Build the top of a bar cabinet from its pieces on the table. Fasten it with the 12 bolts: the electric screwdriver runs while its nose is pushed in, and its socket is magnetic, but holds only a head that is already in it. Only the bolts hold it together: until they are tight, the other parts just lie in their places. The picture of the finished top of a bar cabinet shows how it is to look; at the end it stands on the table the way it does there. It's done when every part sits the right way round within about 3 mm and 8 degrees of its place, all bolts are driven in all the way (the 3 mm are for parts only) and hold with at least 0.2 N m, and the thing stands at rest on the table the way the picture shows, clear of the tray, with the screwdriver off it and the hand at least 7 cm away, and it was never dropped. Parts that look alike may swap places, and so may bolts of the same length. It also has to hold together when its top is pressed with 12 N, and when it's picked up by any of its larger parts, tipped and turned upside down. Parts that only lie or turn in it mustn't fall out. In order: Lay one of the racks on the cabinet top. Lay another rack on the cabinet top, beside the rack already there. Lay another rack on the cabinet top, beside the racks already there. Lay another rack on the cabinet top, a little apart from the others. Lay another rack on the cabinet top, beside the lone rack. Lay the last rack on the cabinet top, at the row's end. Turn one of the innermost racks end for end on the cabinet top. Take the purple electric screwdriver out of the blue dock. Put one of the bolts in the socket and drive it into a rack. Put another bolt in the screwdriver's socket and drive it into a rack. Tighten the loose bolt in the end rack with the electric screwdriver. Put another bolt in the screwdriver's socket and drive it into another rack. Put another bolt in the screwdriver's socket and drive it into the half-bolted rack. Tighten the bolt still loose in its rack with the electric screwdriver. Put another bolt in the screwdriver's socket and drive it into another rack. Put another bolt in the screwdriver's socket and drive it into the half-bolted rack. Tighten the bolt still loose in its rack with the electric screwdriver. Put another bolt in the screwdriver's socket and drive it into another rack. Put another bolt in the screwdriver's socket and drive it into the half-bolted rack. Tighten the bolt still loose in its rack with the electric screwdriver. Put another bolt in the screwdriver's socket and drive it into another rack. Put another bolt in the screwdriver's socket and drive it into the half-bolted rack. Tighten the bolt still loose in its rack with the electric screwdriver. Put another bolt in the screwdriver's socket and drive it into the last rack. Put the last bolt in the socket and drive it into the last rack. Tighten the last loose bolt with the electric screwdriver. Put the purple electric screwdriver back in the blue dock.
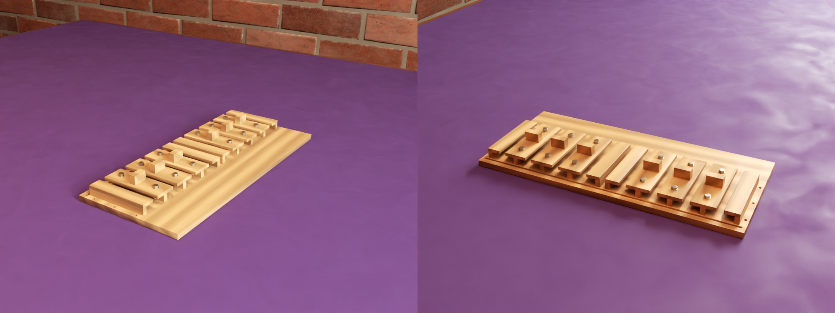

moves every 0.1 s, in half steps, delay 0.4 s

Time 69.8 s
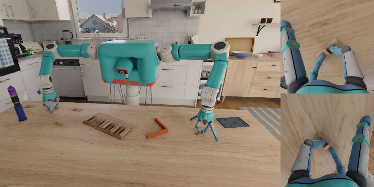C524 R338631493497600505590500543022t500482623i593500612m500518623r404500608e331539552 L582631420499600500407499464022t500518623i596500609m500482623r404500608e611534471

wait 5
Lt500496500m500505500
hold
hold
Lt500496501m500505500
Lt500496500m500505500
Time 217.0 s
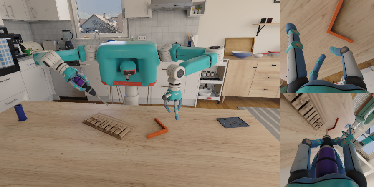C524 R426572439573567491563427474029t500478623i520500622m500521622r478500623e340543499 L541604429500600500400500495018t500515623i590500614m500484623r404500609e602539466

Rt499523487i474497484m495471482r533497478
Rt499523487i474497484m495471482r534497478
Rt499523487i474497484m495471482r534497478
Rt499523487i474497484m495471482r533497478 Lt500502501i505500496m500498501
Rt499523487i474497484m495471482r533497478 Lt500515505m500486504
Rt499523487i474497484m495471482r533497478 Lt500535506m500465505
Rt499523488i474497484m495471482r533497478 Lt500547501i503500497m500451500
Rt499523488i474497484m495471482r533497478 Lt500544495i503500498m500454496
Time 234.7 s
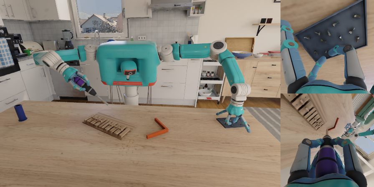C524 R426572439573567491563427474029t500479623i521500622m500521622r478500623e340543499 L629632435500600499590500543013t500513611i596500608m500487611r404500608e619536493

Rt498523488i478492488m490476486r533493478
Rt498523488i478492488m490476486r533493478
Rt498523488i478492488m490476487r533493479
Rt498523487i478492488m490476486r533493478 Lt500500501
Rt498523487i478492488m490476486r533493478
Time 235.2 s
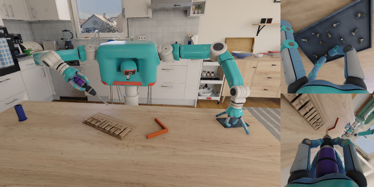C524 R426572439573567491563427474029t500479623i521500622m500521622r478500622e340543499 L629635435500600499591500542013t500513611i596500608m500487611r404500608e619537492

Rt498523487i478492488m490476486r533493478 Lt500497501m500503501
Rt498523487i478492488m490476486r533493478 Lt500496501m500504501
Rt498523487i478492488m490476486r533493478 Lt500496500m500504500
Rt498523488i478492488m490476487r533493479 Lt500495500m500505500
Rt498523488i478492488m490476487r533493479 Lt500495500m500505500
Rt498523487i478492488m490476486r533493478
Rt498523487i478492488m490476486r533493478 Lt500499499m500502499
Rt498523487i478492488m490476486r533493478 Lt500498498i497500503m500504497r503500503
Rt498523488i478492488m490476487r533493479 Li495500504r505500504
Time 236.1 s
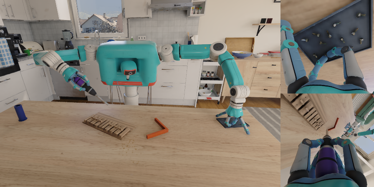C524 R426572439573567491563427474029t500479623i521500622m500521622r478500622e340543499 L629635435500600499591500543002t500507611i596500608m500492611r404500608e619537492

Rt498523488i478492488m490476487r533493479 L501498502t500497498i495500504m500505497r505500504
Rt498523487i478492488m490476486r533493478 Li495500504r504500503
Rt498523487i478492488m490476486r533493478 Li495500504r505500504
Rt498523487i478492488m490476486r533493478 Lt500496498i495500504m500506496r505500504
Rt498523488i478492488m490476487r533493479 L500496500i494500504m500507496r506500504
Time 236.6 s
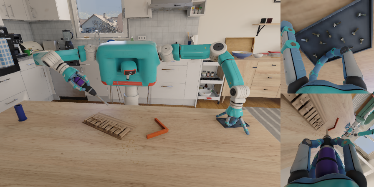C524 R426572439573567491563427474029t500479623i521500622m500521622r478500622e340543499 L629635435500600499591500542000t500505610i593500611m500494610r407500611e619537492

Rt498523488i478492488m490476487r533493479 L500492500t500496497m500507495
Rt498523487i478492488m490476486r533493478 L500488500t500495496i495500504m500508494r505500503
Rt498523487i478492488m490476486r533493478 L499486502i494500504r506500503
Rt498523487i478492488m490476486r533493478 L502484501i494500503r506500503
Rt498523487i478492488m490476486r533493478 L502484501i497500502r506500503
Rt498523487i478492488m490476486r533493478 Li497500501r505500503
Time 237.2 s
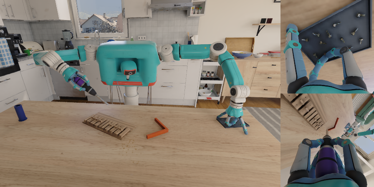C524 R426572439573567491563427474029t500479623i521500622m500521622r478500622e340543499 L629634435500600500591500542000t500505610i587500616m500494611r413500616e619537492

Rt498523487i478492488m490476486r533493478 Li496500502r505500502
Rt498523488i478492488m490476487r533493479 Li497500501r504500502
Rt498523488i478492488m490476487r533493479 Li496500502
Rt498523487i478492488m490476486r533493478 Li495500502
Rt498523487i478492488m490476486r533493478 Lt500496497m500507495
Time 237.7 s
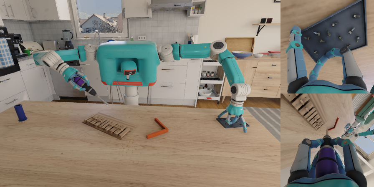C524 R426572439573567491563427474029t500479623i521500622m500521622r478500622e340543499 L629632435500600500591500542000t500505610i582500619m500494611r421500620e619535493

Rt498523487i478492488m490476486r533493478 Li495500502m500506496
Rt498523488i478492488m490476487r533493479 Lt500497498
Rt498523488i478492488m490476487r533493479 Li498500501m500505496r498500499
Rt498523487i478492488m490476486r533493478 Li500500501m500504497r497500499
Rt498523487i478492488m490476486r533493478 Lt500498498i501500500r496500498
Rt498523487i478492488m490476486r533493478 Li501500499r496500498
Rt498523487i478492488m490476486r533493478 L499498502t500498499i502500499r496500498
Rt498523487i478492488m490476486r533493478
Rt498523487i478492488m490476486r533493478 Li502500499r497500498
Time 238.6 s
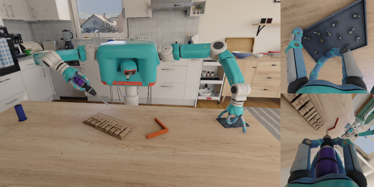C524 R426572439573567491563427474029t500479623i521500622m500521622r478500622e340543499 L629632435500600500591500542000t500505611i580500620m500494611r423500621e619535493

Rt498523487i478492488m490476486r533493478 L501494502i501500499
Rt498523487i478492488m490476486r533493478 L499488502i501500499r498500499
Rt498523487i478492488m490476486r533493478 L499478502
Rt498523487i478492488m490476486r533493478 L498466501500502500500i502500499
Rt498523487i478492488m490476486r533493478 L493462502499510502500r499500500
Rt498523487i478492488m490476486r533493478 L482466503499524504500
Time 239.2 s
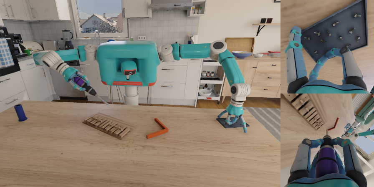C524 R426572439573567491563427474029t500479623i521500622m500522622r478500622e340543499 L629632435500600500591500542000t500505611i582500619m500494611r418500619e619535493

Rt498523487i478492488m490476486r533493478 L471476506500540508500
Rt498523487i478492488m490476486r533493478 L460484507499554510500r499500499
Rt498523487i478492488m490476487r533493479 L453490509499562512500r498500498
Rt498523487i478492488m490476487r533493479 L451490511497564512500
Rt498523487i478492488m490476487r533493478 L453492511497564512500m500503498r501500500
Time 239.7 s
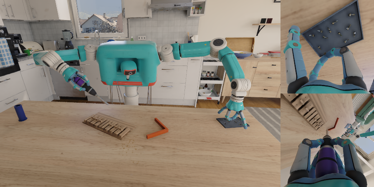C524 R426572439573567491563427474029t500479623i521500622m500522622r478500622e340543499 L627625435499600499594501534000t500505611i584500617m500494611r416500618e619531496

Rt498523487i478492488m490476487r533493478 L451492511494564513500r501500501
Rt498523487i478492488m490476487r533493478 L452490509492562512500
Rt498523487i478492488m490476487r533493479 L453490511492562512500
Rt498523487i478492488m490476487r533493479 L453490511490564512500
Rt498523487i478492488m490476487r533493478 L452490509488564513500
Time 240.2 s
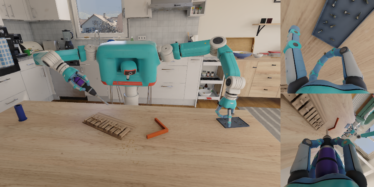C524 R426572439573567491563427474029t500479623i521500622m500522622r478500622e340543499 L615622437489599501597511480000t500505611i584500617m500494611r414500616e620530498

Rt498523487i478492488m490476487r533493478 L453490509488562513500m500504497
Rt498523487i478492488m490476487r533493478 L453490511488562513500r500500499e499492498
Rt498523487i478492488m490476487r533493479 L451490511485562514500
Rt498523487i478492488m490476487r533493479 L452490509483562514500
Rt498523487i478492488m490476487r533493479 L451492511481562513500
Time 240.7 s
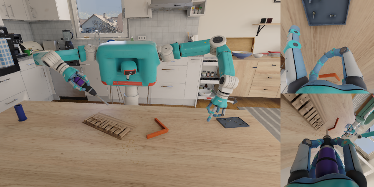C524 R426572439573567491563427474029t500479623i521500622m500522622r478500622e340543499 L601621440479598502568516428000t500505611i584500617m500494611r415500617e620529499

Rt498523487i478492488m490476487r533493478 L451492511481562515500
Rt498523487i478492488m490476487r533493478 L453492511479562515500r500500501
Rt498523487i478492488m490476487r533493478 L452490509479560515500
Rt498523487i478492488m490476487r533493479 L452490509477560514500
Rt498523487i478492488m490476487r533493479 L453492511477560514500
